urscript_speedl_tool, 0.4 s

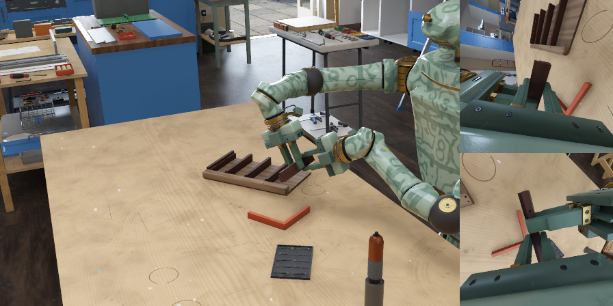R 147 674 1538, 35 91 -24, 73 -42 -53, 18. L 174 674 1562, -74 42 53, 34 91 -24, 28. Base. Camera 1598, -2 38 93, 100 6 0

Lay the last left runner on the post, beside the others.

speedl(in_tool([0.000, 0.000, 0.000, 0.00, 0.00, 0.00]), a=5) # right
rq_move(239) # right
speedl(in_tool([0.001, -0.001, 0.000, 0.00, 0.00, 0.00]), a=5) # left
rq_move(135) # left
set_base([0.000, 0.000, 0.000])
